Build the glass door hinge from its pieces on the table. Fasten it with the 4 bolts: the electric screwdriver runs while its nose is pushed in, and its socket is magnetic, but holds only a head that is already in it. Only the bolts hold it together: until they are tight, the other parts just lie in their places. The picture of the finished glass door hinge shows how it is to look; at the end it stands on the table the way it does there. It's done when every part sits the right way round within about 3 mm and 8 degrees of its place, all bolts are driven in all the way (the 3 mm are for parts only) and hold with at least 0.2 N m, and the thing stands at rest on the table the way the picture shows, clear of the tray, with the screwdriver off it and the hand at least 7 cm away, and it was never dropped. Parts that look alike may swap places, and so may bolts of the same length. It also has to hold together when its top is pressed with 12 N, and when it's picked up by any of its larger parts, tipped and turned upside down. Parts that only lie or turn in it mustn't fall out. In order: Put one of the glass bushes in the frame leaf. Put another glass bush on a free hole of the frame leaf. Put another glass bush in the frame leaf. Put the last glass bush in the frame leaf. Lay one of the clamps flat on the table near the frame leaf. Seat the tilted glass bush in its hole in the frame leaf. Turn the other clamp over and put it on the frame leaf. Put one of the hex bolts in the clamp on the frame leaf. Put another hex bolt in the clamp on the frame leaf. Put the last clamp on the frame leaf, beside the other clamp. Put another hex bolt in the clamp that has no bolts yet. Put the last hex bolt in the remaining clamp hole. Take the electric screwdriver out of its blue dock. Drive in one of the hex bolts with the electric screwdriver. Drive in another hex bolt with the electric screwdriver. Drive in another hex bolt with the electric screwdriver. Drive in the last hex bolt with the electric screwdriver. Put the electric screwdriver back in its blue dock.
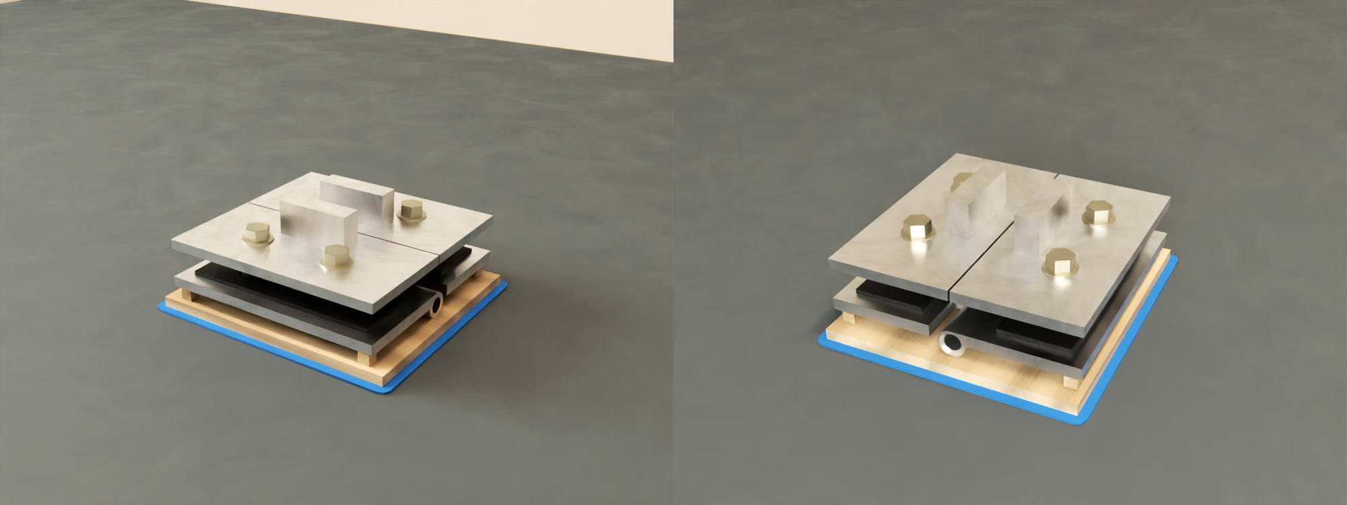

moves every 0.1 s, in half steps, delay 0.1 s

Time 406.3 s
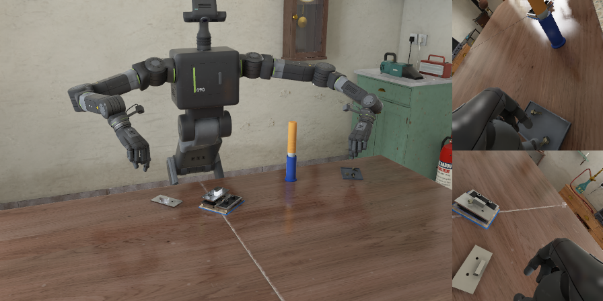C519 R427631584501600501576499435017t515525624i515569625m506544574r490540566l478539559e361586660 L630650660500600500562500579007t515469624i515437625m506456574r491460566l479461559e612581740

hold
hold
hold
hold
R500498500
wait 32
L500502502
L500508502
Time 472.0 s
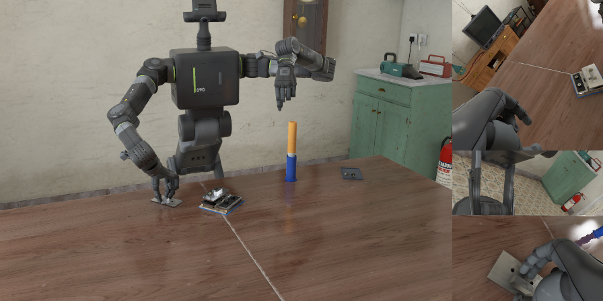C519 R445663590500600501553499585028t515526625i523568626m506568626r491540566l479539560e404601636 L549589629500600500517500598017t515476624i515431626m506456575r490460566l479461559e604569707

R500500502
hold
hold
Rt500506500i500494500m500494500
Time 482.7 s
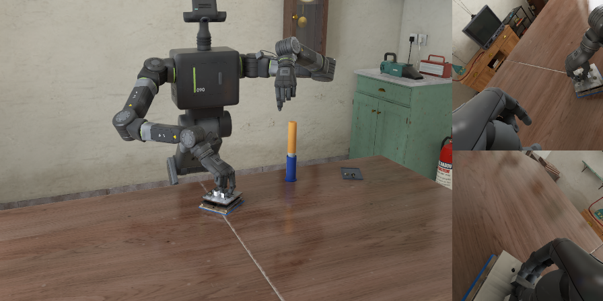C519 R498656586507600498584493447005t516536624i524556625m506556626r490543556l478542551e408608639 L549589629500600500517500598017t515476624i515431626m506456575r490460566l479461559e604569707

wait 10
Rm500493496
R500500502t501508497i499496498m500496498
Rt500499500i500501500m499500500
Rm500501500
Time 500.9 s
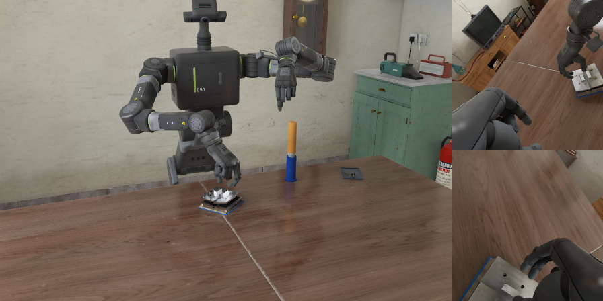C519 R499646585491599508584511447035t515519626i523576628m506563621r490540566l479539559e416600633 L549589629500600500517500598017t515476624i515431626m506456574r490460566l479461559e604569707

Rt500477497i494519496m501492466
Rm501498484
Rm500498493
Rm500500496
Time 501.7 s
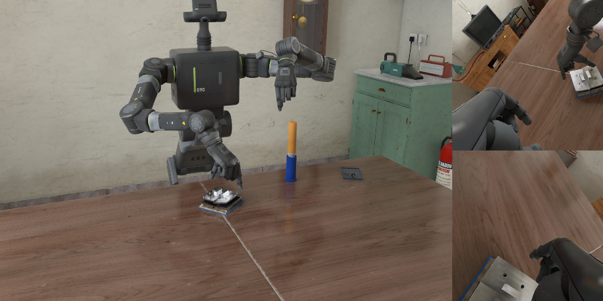C519 R499646585491599508584511447068t515489623i515602625m506543574r490540566l479539559e416600633 L549589629500600500517500598017t515476624i515431626m506456574r490460566l479461559e604569707

R496498501501518496500t500513501i500491500e492498501
R493498503501528496500t500511500
R493498503503538494500t500510500i500493499
R493500503503544492500t500510500i500490500
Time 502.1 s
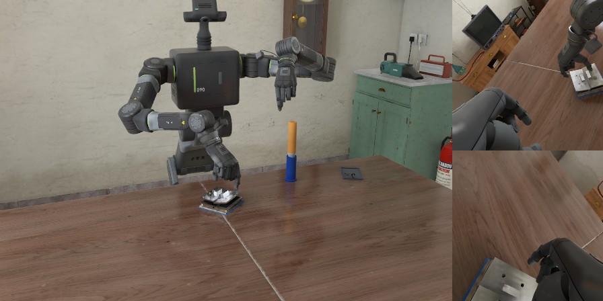C519 R499646585494599509577510437047t515505625i515590626m506543574r490540566l479539559e415600633 L549589629500600500517500598017t515476624i515431626m506456574r490460566l479461559e604569707

R493500503501548492500t500508500i500489500
R493498505501548492500t500502500i500497500
R491498507502550490500t501513498i501487499m500500498r500500498l500500498
R491498505500550490500t502525494i503477495m500500497r500500497
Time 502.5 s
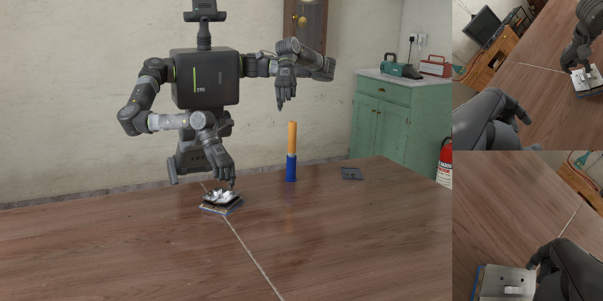C519 R498646586503599511553508416032t515515625i515580626m506543574r490540566l479539559e413603635 L549590629500600500517500598017t515476624i515431626m506456574r490460566l479461559e604569707

R491500505497550491500t502529493i503472493m500500497r500500497l501500497
R493500507497548491500t499491501i499508501m500500502r500500502l500500502
R493500507497548491500m500500502r500500502l500500502e510514503
R495500505497548491500m500500502r500500502
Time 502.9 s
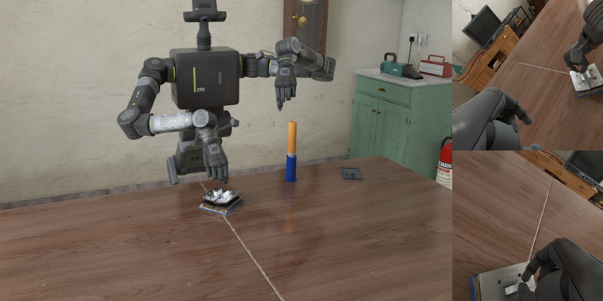C519 R497647587515599507517504401009t516530622i516565624m506543573r490540564l479539558e413607637 L549589629500600500517500598017t515476624i515431626m506456574r490460566l479461559e604569707

R495500505497548493500t500492501m500500501r500500501
R495498507497548493500
R493500507495550493500
R493500507493548493500
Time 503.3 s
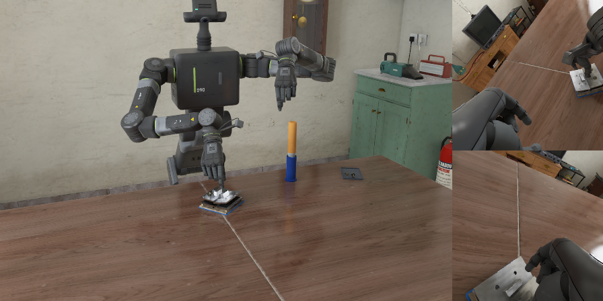C519 R496647588520598500486502401028t515517624i515577625m506543574r490540566l479539559e416610638 L549589629500600500517500598017t515476624i515431626m506456574r490460566l479461559e604569707

R495500507493546495500
R495500507495540495500e530506505
R497500506496530497500
R496498501496520499500
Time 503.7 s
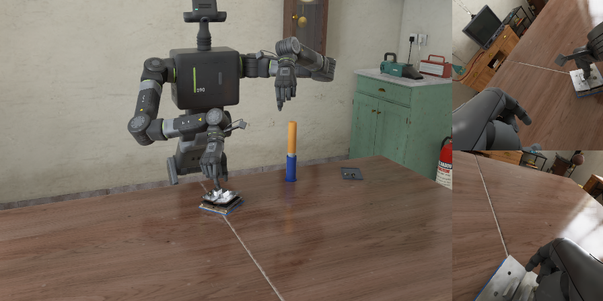C519 R495647589523597487453499412029t515516624i515577625m506543574r490540566l479540559e423613640 L549589629500600500517500598017t515476624i515431626m506456574r490460566l479461559e604569707

R500500502498512500500
R498498502
hold
hold
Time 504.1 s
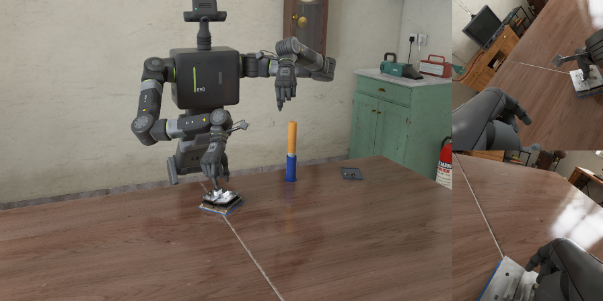C519 R496647589522596485446499416029t515516624i515577625m506543574r490540566l479540559e424614640 L549590629500600500517500598017t515476624i515431626m506456574r490460566l479461559e604569707

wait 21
Rt500501500
R500500500
R500504498
R502512498
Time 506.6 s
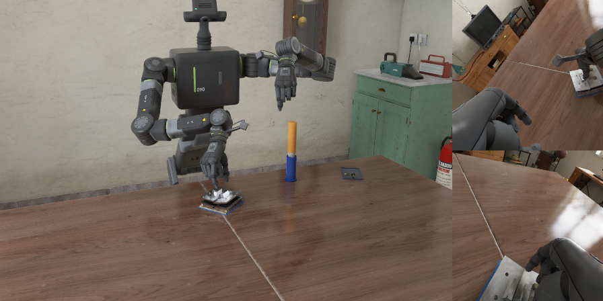C519 R496648588522596485447499415028t515517624i515577625m506543574r490540566l479540559e424614640 L549589629500600500517500598017t515476624i515431626m506456574r490460566l479461559e604569707

R504518499
R504522499
R504522501
R504522501
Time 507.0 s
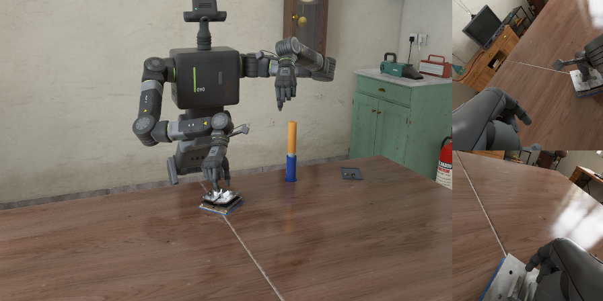C519 R497652588522596485447499415028t515517624i515577625m506543574r490540566l479540559e426615641 L549590629500600500517500598017t515476624i515431626m506456574r490460566l479461559e604569707

R504518499
R502514498
R500512498
R500508500
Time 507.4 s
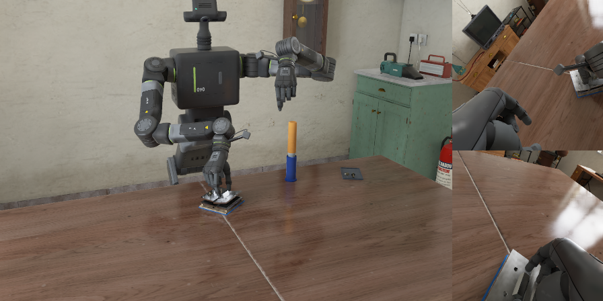C519 R498656587522596485447499415028t515517624i515577625m506543574r490540566l479540559e427617642 L549589629500600500517500598017t515476624i515431626m506456574r490460566l479461559e604569707

R500504500
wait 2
Rt500502500i500498500
Rt500505500i500495500
hold
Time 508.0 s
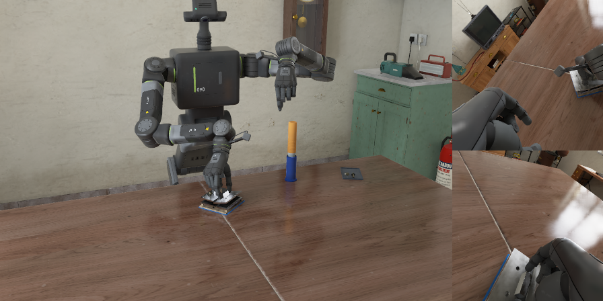C519 R498657587522596485447499415026t515518624i515576625m506543574r490540566l479540559e427617642 L549589629500600500517500598017t515476624i515431626m506456574r490460566l479461559e604569707

Rt500504500i500495500
Rt500504500i500495500
Rt500504500i500495500
Rt500504500i499500500
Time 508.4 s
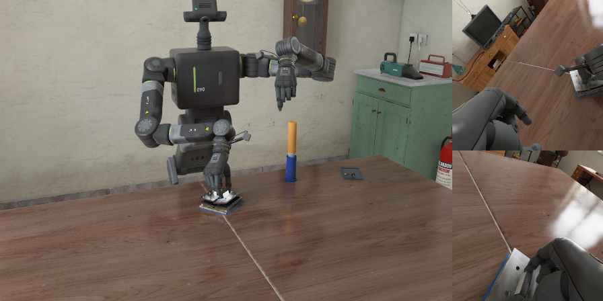C519 R498657587522596485447499415019t515523624i515571626m506543574r490540566l479540559e427617642 L549589629500600500517500598017t515476624i515431626m506456574r490460566l479461559e604569707

Rt500505499i500493499
Rt501514497i502485496m500500497r500500497l500500498
Rt502521494i504476493
Rt502522493m500500497r500500497l501500497
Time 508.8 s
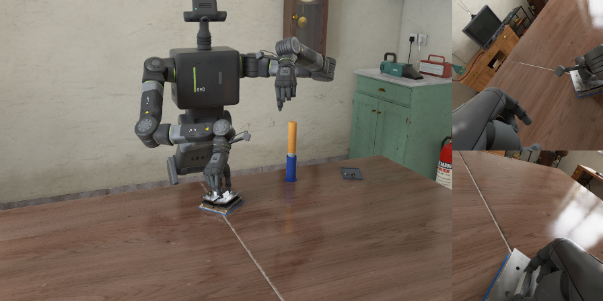C519 R498657587522596485447499415016t515525624i516569625m506543572r490540564l479540558e427617642 L549590629500600500517500598017t515476624i515431626m506456574r490460566l479461559e604569707

Rt502523493i503476492m500500497r500500497
Rm500500497r500500497l501501498
Rm500500497r500500497l500500498
Rm500500497r500500497l500500498
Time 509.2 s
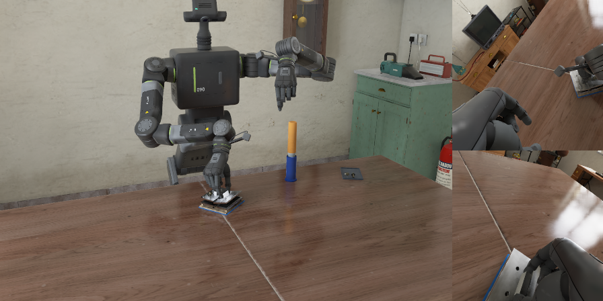C519 R498657587522596485447499415016t515525624i516569625m506543569r490540561l479540555e427617642 L549590629500600500517500598017t515476624i515431626m506456574r490460566l479461559e604569707

R498498502m500500497l500500498
Rm500500497r500501497l500501498
Rm500500497l500501498
Rm500501498
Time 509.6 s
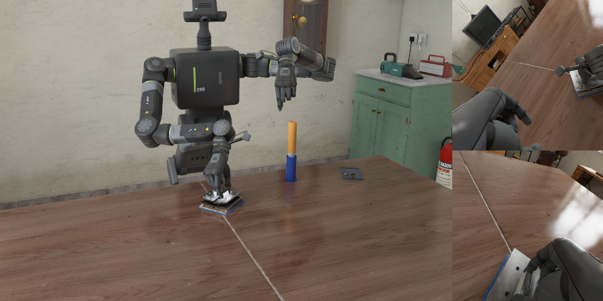C519 R498657587522596485447499415016t515525624i515569625m506543565r490541557l479541552e427617642 L549589629500600500517500598017t515476624i515431626m506456574r490460566l479461559e604569707

R498498500502500498500r500501499l500501499
R500498498502498498500m500501499
R501496496504498503500m500501499r499502499l500501499
R503496496507498507500
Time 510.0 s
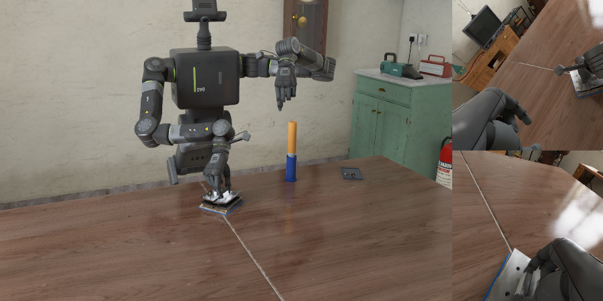C519 R498657587522597486447500415016t515525624i515568625m506545563r490541556l478542551e427617642 L549589629500600500517500598017t515476624i515431626m506456574r490460566l479461559e604569707

R505496497510500514500i503477493
R507494497511500518500
R507494497511500520500
R507496497511500520500
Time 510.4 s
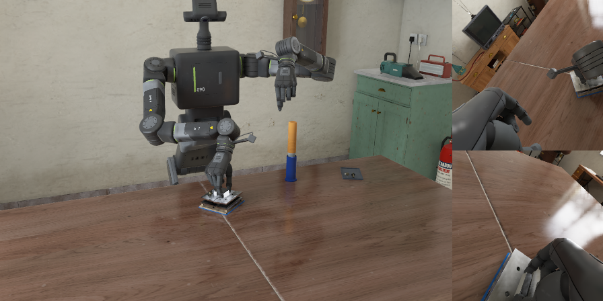C519 R499656587512599493448500415017t515525624i515568625m506545563r490543556l478542551e432614641 L549590629500600500517500598017t515476624i515431626m506456574r490460566l479461559e604569707

R507496497511500520500
R507496497511500518500
R504496499508500511500t503522493i504479493
R500498500
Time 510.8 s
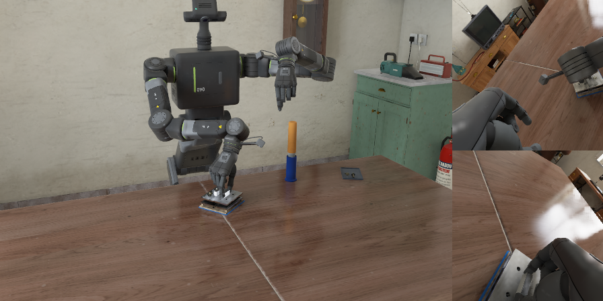C519 R499656586498600501447500415013t514527624i515566625m506545562r489543556l478542551e441610640 L549590629500600500517500598017t515476624i515431626m506456574r490460566l479461559e604569707

hold
R498500500
hold
R498500500498500498500
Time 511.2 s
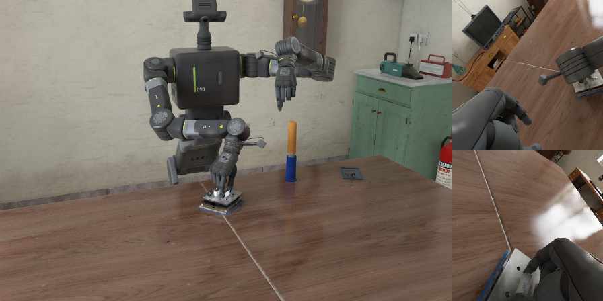C519 R499656586498600502447500415013t515527624i516565625m506545562r489543556l478542551e442609639 L549589629500600500517500598017t515476624i515431626m506456574r490460566l479461559e604569707

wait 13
Rt504522493
hold
hold
hold
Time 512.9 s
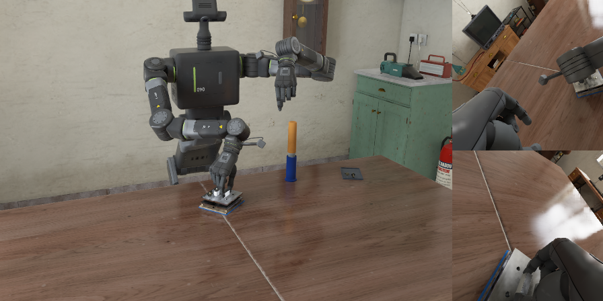C519 R499656586498600501447500415013t515527624i516565625m506545562r489543556l478542551e442609639 L549589629500600500517500598017t515476624i515431626m506456574r490460566l479461559e604569707

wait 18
Rt504523493
hold
hold
hold
Rt503515496i501486496
Rt501504499i500497499
Rt500499500i500501500
Rt500499500i501501500
Rt501499500i501502500
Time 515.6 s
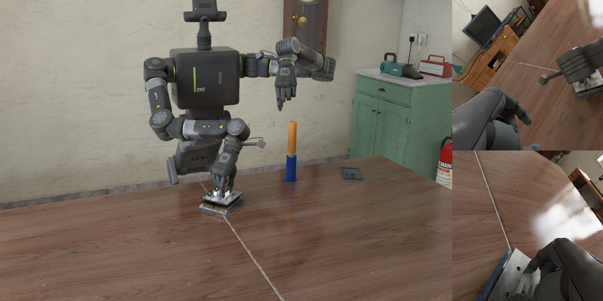C519 R499656586498600501448500415016t515525624i515567625m506545562r489543556l478542551e442609639 L549590629500600500517500598017t515476624i515431626m506456574r490460566l479461559e604569707

R498498502t501498500i501502500
Rt501493500i500507500m500499503r500499502l500499502
Rt500491500i499511500m500499506r500499505l500499504
Rt500493500r500499505l500499504
